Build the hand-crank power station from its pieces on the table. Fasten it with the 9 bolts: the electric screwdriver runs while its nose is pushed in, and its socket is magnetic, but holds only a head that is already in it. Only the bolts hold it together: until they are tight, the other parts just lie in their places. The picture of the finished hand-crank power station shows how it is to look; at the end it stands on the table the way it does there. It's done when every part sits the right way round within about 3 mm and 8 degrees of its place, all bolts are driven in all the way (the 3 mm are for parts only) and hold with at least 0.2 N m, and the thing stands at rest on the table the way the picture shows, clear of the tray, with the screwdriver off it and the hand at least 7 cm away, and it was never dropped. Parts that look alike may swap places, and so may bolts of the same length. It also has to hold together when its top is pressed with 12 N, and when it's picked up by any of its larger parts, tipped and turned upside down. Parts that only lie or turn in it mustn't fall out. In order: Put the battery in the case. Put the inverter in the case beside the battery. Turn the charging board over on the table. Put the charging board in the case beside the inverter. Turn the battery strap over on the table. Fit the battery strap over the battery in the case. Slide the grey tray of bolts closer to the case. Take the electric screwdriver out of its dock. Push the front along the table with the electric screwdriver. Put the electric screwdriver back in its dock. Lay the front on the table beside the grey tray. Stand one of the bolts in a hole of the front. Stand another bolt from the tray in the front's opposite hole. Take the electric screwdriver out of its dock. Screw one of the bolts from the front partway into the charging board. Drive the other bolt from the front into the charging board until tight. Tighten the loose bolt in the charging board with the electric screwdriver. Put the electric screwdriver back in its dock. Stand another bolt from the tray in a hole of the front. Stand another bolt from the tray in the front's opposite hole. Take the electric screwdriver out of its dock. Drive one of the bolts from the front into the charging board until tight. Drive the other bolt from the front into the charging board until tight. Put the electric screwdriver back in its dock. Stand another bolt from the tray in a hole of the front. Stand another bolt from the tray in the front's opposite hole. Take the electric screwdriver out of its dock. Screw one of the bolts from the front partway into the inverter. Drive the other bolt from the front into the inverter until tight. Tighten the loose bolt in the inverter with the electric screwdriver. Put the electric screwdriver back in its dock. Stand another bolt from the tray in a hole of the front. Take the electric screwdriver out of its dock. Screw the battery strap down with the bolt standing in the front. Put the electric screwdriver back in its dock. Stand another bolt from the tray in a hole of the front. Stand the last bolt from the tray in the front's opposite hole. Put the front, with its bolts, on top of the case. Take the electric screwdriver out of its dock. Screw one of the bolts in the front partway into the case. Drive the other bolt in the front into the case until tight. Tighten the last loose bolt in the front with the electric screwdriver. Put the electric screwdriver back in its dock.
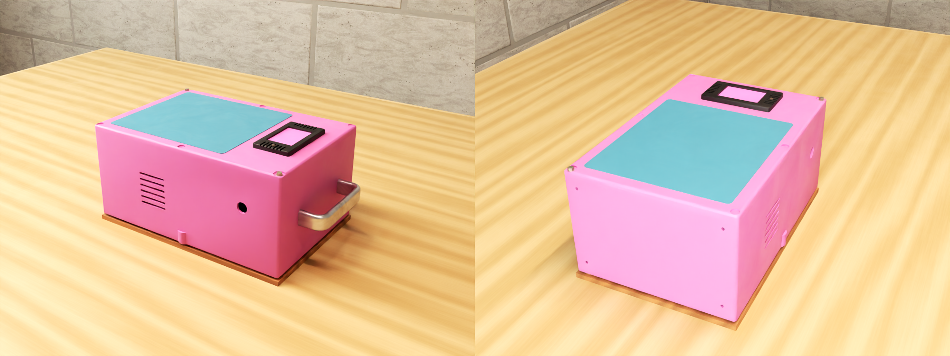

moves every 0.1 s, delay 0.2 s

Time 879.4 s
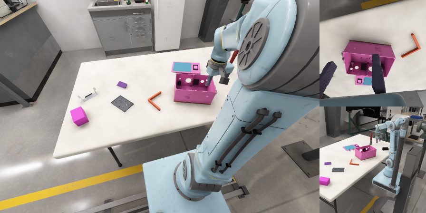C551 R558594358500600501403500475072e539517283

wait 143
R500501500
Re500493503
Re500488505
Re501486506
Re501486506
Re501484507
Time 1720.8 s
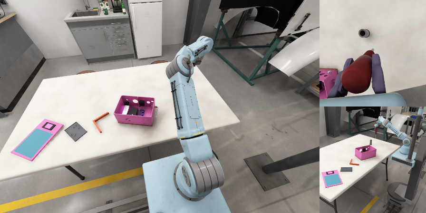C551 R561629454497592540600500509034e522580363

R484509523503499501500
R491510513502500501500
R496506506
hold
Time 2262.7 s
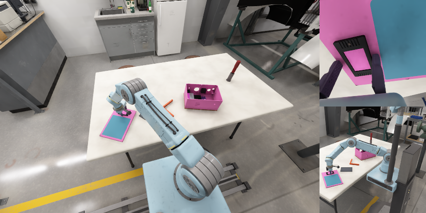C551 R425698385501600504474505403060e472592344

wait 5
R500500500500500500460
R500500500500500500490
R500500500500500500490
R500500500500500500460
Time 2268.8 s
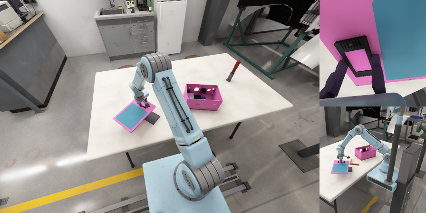C551 R470675392501600503436503423047e500562347

R553490509499514500500
R554491508500514501500
R553490508500515501500
R552490509499515500500
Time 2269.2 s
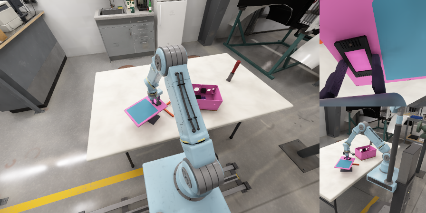C551 R494671396501600502420502440047e513556347

R551490510499515500500
R554489511499515501500
R554490511500514501500
R555491511500514500500
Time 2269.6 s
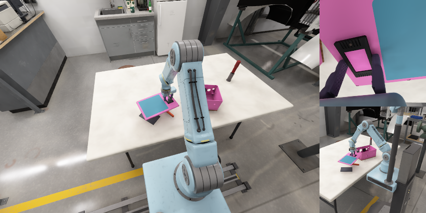C551 R516667400501600501409501459047e526553348

R553492509499515500500
R553490509499515501500
R553489509500515501500
R552489508500514500500
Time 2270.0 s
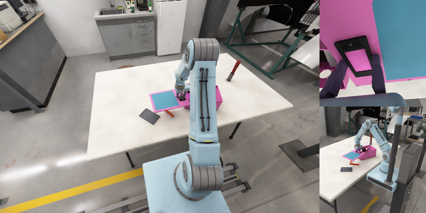C551 R540663404500600500402500481047e539552348

R551490508500514500500
R547491508499513500500
R538493507499511500500
R527494505500508500500
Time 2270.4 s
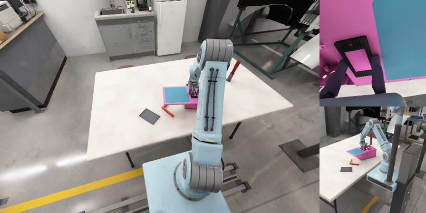C551 R562659407500600500400500501047e549554348

R514497502
hold
R500500500500500501500
R499499500
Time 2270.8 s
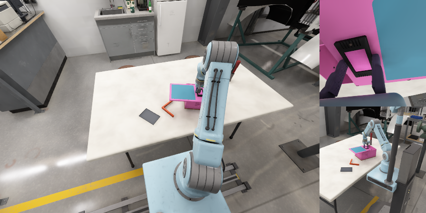C551 R570658409501600500400501509047e552555348

hold
hold
hold
hold
hold
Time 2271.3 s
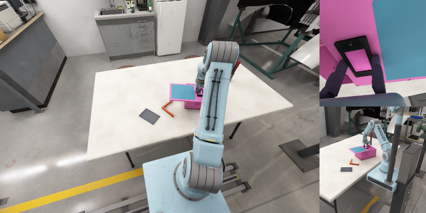C551 R569658409500600500400500509047e553555348

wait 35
R502499501
R512500505
R524502509
R537502513
R545502516
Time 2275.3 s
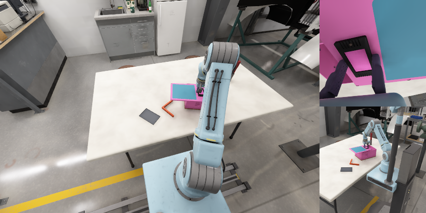C551 R575658411500600500400500509047e556557349

R551503518
R551504517
R544504516
R535504514
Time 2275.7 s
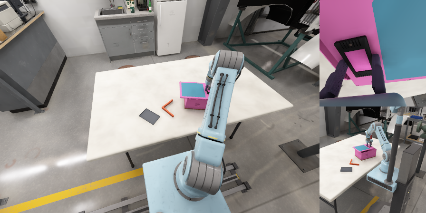C551 R595660418500600499400500509047e567568353

R522507510
R512509505
R504511502
R501510501
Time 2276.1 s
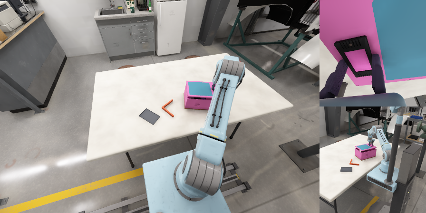C551 R606663422500600500400500509047e574578356

R499506500
hold
hold
R500499500
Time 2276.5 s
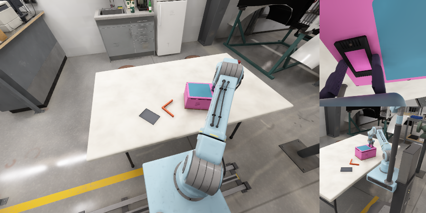C551 R606666422500600500400500509047e574579357

hold
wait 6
R500500501
R500502501
R500503500
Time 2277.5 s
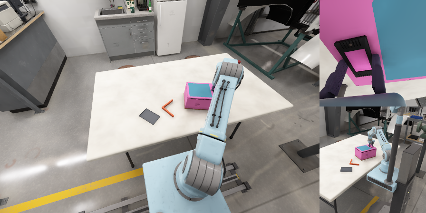C551 R606666423500600500400500509047e574580357

R500502500
R500501500
R500501500
R499501500
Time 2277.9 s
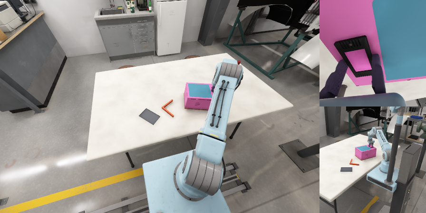C551 R607667423500600500400500509047e574581357

R499501500
R499502500
R500502500
R500502500
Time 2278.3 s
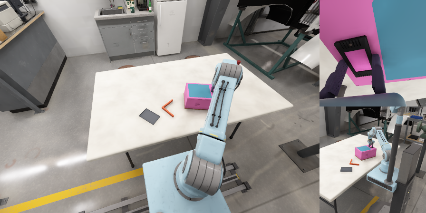C551 R606668423500600500400500509047e574581357

hold
R500502499
R500499500
hold
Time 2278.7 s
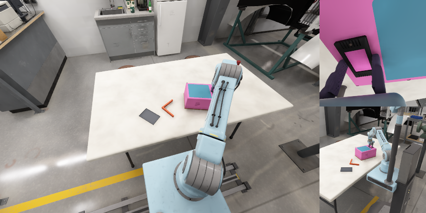C551 R606669423500600500400500509047e574581357

hold
hold
hold
hold
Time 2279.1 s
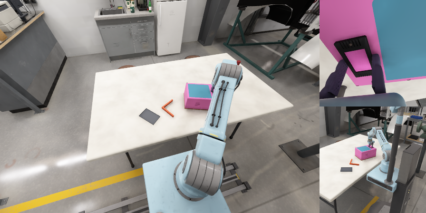C551 R606668423500600500400500509047e574581357

hold
hold
hold
hold
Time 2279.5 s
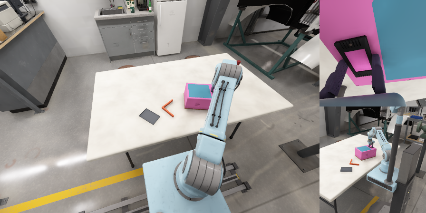C551 R606668423500600500400500509047e574581357

R500498499
hold
R499497499
R499498499
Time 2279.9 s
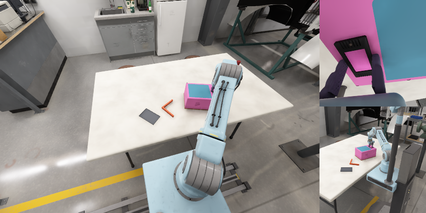C551 R606668423500600500400500509047e574581357

hold
hold
hold
hold
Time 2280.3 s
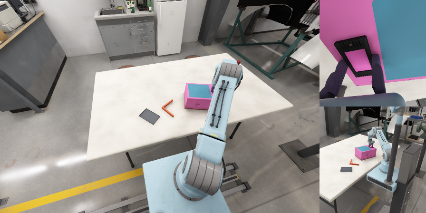C551 R606668422500600500400500509047e574581357

hold
hold
R500500500
R500501500
